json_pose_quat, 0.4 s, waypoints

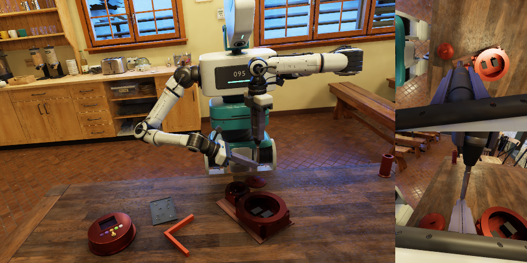R 330 28 147, 0 89 -47, 100 -1 0, 0. L 330 42 281, 0 0 -100, 95 33 0, 36. Base. Camera 1256 -121 718, -91 -7 -40, -3 99 -10
{"right": {"position": [0.330, 0.028, 0.147], "rotation": [0.365, -0.608, -0.603, -0.366], "gripper": 0.000}, "left": {"position": [0.330, 0.042, 0.281], "rotation": [0.002, -0.580, -0.814, 0.001], "gripper": 0.036}, "base": [0.000, 0.000, 0.000]}

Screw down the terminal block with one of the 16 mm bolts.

{"right": {"position": [0.330, 0.028, 0.149], "rotation": [0.366, -0.607, -0.602, -0.368]}, "left": {"rotation": [-0.001, -0.446, -0.895, -0.001], "gripper": 0.000}}
